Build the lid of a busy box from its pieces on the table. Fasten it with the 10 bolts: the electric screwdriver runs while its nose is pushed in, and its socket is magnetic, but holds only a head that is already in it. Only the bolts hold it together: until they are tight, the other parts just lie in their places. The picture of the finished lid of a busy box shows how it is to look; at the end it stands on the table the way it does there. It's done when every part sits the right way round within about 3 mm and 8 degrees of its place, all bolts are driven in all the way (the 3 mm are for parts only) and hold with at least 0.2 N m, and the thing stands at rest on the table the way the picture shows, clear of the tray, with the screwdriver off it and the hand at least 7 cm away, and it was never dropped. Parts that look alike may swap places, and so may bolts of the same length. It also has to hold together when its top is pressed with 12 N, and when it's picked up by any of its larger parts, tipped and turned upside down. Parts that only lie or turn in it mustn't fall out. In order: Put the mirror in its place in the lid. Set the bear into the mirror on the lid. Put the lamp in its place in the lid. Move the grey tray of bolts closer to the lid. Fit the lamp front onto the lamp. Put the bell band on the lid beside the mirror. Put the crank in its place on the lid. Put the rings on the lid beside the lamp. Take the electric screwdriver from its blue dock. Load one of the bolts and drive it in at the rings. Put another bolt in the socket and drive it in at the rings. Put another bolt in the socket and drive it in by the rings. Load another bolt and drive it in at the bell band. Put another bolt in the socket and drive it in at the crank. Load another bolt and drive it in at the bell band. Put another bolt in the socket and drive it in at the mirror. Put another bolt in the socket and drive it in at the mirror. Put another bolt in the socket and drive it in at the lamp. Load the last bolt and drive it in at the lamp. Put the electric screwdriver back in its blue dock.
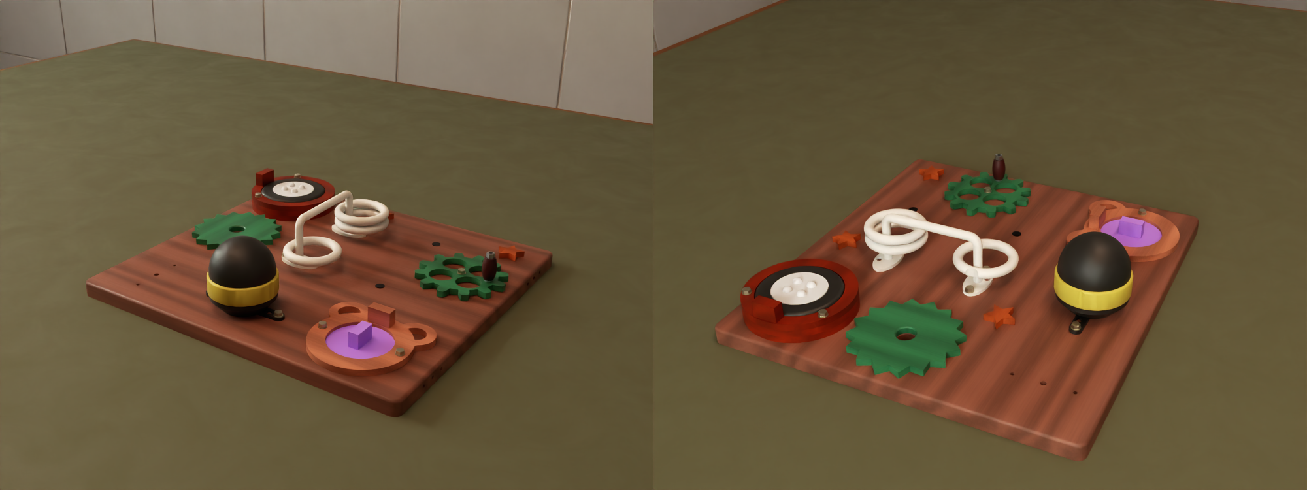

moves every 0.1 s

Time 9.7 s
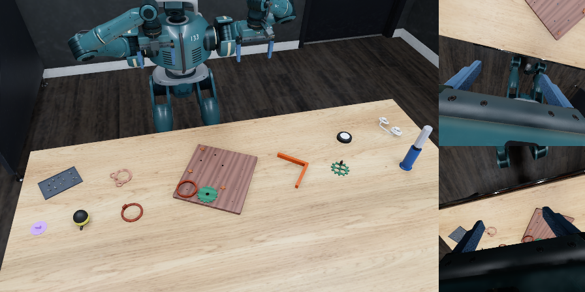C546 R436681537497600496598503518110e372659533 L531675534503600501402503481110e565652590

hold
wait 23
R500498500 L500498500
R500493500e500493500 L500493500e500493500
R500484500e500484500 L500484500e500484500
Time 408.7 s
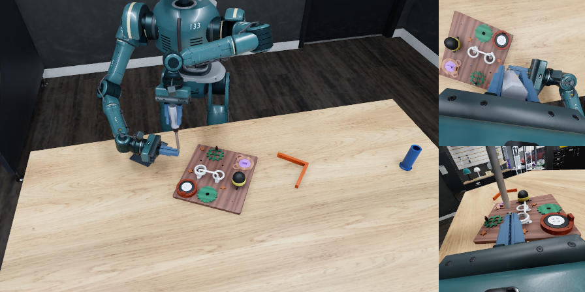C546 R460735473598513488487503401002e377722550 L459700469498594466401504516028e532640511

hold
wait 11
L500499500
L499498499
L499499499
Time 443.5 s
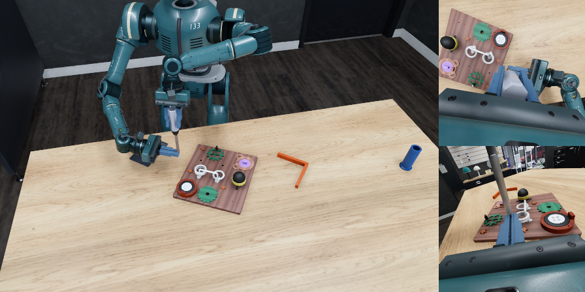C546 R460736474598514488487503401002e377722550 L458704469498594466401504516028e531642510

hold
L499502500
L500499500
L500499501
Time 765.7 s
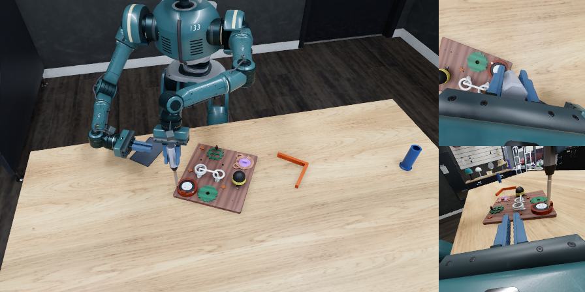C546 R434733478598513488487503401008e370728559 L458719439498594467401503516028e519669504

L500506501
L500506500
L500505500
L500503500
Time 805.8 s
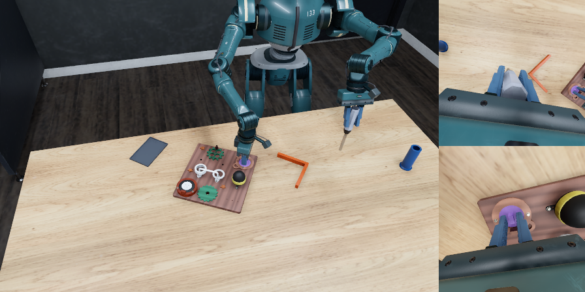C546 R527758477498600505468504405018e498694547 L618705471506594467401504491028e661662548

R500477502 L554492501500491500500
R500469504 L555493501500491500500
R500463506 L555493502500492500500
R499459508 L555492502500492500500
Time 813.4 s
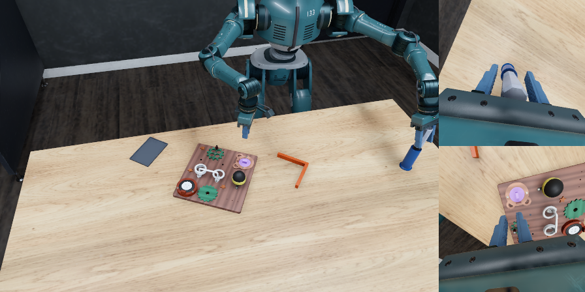C546 R527726482498600505468504405018e490682548 L690729471518594471411503454052e687674562

L500494500
L500487500
L500479501
L500470501
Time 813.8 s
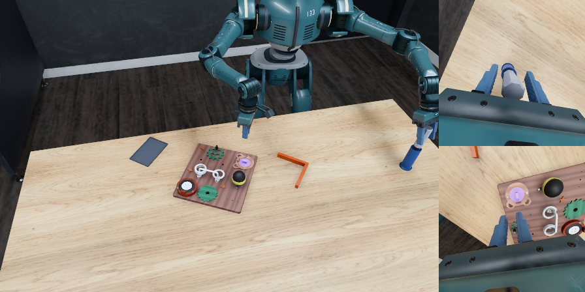C546 R527726482498600505468504405018e490682548 L690724471518594471411503454052e688672562

L500463501
L500463500
L499468500
L500476500
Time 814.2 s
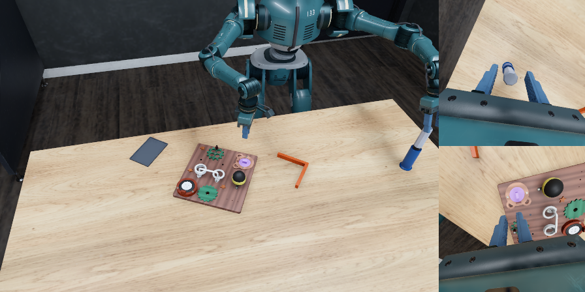C546 R527726482498600505468504405018e490682548 L690710472518594471411503454052e687666562

L500484500
L500492500
hold
hold
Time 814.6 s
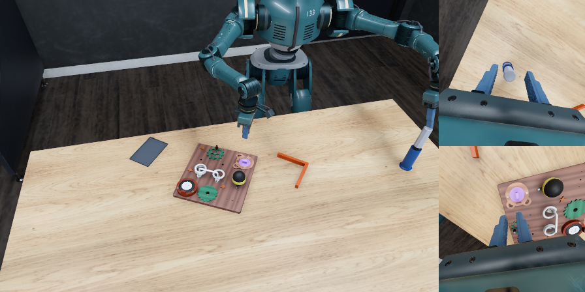C546 R527726482498600505468504405018e490682548 L690704472518594471411503454052e686664561

hold
hold
hold
hold
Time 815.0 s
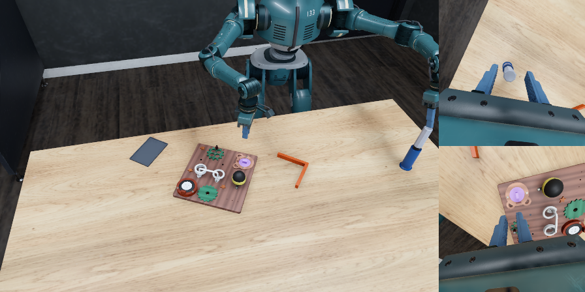C546 R527726482498600505468504405018e490682548 L690704472518594471411503454052e686664561

hold
hold
hold
hold
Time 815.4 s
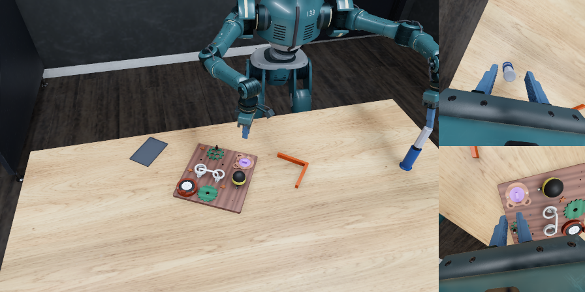C546 R527726482498600505468504405018e490682548 L690704472518594471411503454052e686664561

done
